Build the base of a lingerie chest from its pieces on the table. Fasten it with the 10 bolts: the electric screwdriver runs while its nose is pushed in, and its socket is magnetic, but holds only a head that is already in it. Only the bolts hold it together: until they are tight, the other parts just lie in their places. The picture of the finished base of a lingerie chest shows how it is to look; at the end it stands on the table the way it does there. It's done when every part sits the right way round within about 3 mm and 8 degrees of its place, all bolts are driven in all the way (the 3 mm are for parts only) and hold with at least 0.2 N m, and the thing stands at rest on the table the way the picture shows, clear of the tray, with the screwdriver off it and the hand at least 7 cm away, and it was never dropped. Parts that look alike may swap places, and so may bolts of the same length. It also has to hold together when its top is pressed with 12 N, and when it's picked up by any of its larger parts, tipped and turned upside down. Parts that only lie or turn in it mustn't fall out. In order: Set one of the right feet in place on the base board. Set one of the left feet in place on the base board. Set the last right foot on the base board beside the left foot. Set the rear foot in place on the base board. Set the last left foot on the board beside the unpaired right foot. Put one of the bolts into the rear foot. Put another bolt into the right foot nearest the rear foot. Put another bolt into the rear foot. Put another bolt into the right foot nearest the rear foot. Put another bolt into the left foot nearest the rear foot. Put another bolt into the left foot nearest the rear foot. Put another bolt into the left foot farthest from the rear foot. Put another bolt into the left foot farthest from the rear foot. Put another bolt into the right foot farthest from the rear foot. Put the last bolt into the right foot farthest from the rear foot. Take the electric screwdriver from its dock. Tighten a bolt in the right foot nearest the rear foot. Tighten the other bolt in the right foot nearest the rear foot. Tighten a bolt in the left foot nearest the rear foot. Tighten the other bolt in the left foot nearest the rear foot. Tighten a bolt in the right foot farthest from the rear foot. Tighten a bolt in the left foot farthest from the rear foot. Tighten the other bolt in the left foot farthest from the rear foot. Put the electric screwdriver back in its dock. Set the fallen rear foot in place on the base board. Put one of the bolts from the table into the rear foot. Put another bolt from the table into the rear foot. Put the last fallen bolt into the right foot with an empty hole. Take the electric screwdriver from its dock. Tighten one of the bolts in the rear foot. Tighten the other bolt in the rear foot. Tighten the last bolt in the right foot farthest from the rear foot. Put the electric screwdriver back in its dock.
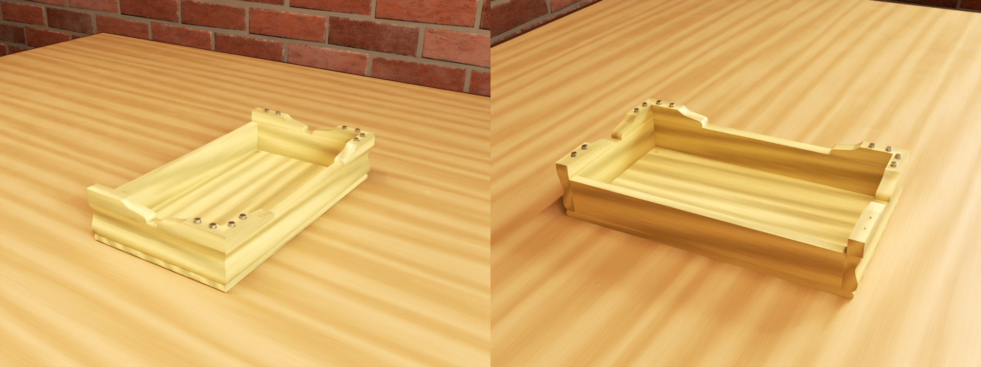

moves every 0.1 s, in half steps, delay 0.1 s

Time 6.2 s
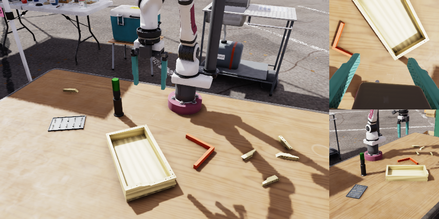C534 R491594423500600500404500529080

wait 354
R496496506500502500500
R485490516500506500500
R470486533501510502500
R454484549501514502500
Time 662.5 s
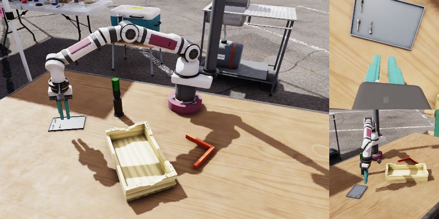C534 R400651457490599508596508527012

R456546530511506513500
R473538519505504509500
R486528509502502506500
R494516502
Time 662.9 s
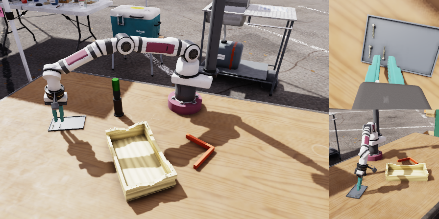C534 R390660464482597515596514523012

hold
hold
hold
hold
hold
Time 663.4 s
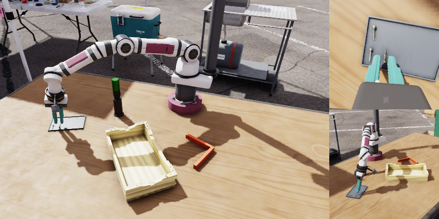C534 R390662464481597516596515523012

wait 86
R500504500
R500512500
R500518500
R500522500
R497520499
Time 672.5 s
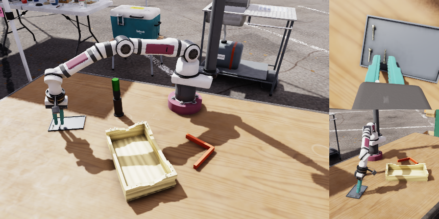C534 R390664464481597516596515523012

R497516499
hold
R500504500
R500504500500500500495
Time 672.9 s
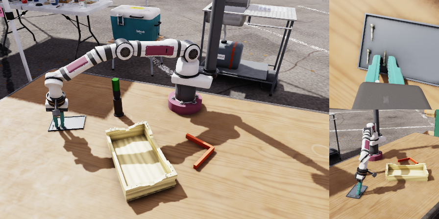C534 R389667464481597516596515523012

hold
hold
R498502501501500502497
hold
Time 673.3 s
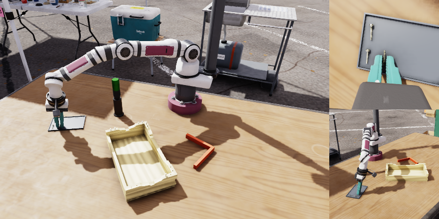C534 R390667464482597516596514523006

hold
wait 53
R500496500500498500500
R502486499502494499500
R507472495508486499500
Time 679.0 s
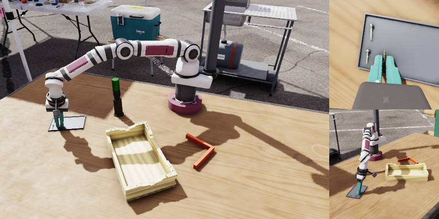C534 R390667464481597516596515524006

R518460491516474498500
R532452484525460497500
R543452478529446493500
R553456471535440491500
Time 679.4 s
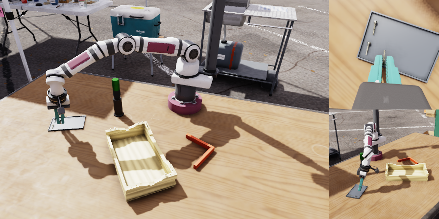C534 R393660462479595522590511541006

R561462469538436488500
R565466467538436488500
R564472465540436487500
R565476463540436487500
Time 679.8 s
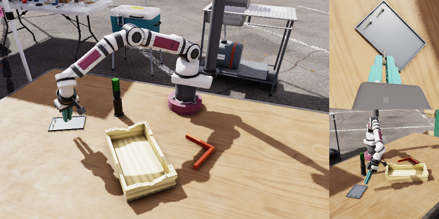C534 R404651455472590535564490577006

R567478462540434487500
R565480463540436487500
R564482461541436489500
R564484461541438489500
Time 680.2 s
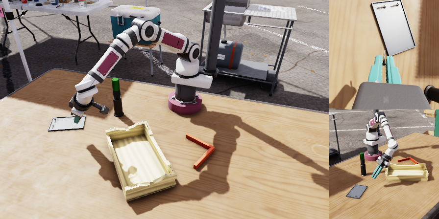C534 R418647447460581543522463590006

R566486460543438488500
R566486460543438490500
R566488460542438493500
R566490460542438493500
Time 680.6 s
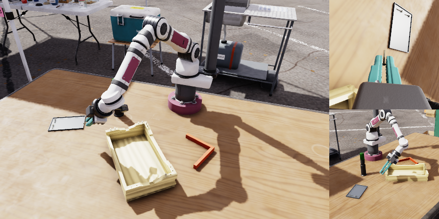C534 R431644439445571544480438576006

R566492458545438494500
R565492456545440496500
R564492455544440496500
R564492455544440498500
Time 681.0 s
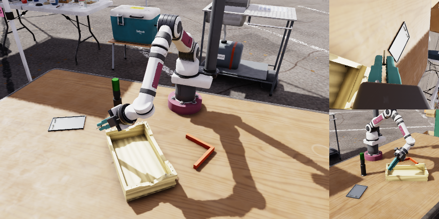C534 R445642430429561537451421537006

R564494455545440500500
R565494452546440502500
R567496451544442503500
R568496453545442507500
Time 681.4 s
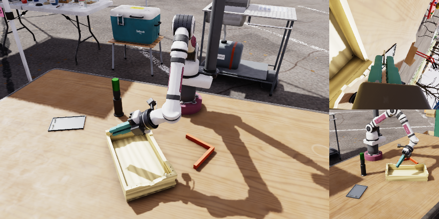C534 R458641421416551521446417487006

R567498451546440508500
R568500449547440510500
R570500448545440511500
R569502451544442514500
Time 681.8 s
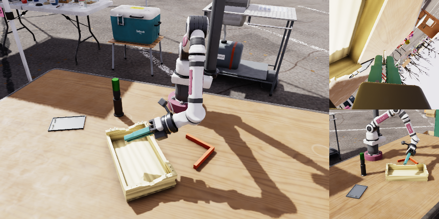C534 R473640410410543498466426442006

R569502451542442516500
R571504450542442521500
R573504449543440522500
R573508449541440525500
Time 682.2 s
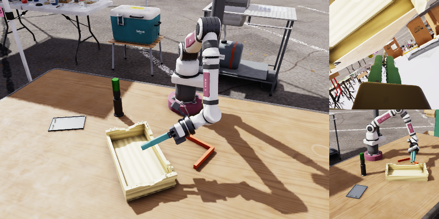C534 R487641401411536473504447415006

R571512450538442526500
R568516453536446527500
R563520457531450527500
R549522467526458522500
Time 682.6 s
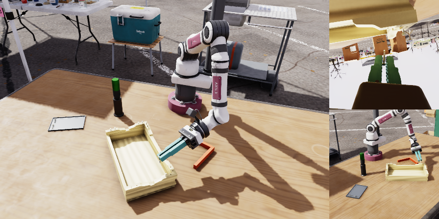C534 R502643391421532448547477415006

R536522476520468518500
R518520487511482511500
R509514495504492505500
R501508497
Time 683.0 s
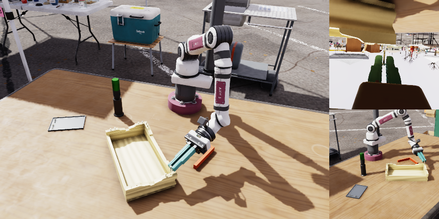C534 R510647385430530435567497426006

hold
hold
hold
hold
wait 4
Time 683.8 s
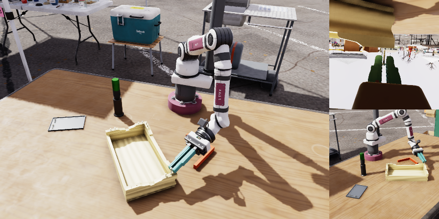C534 R510648385431530435568498427006

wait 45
R498502501
R498506501498500501500
R498506501
R500504500
R499504498
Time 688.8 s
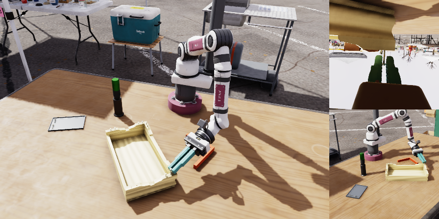C534 R510649385430529434568497427006

hold
R500502500
hold
R501502502
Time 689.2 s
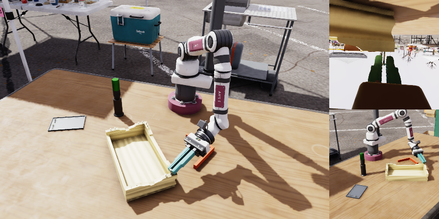C534 R509650385430529434568497427006

hold
hold
hold
R500502500
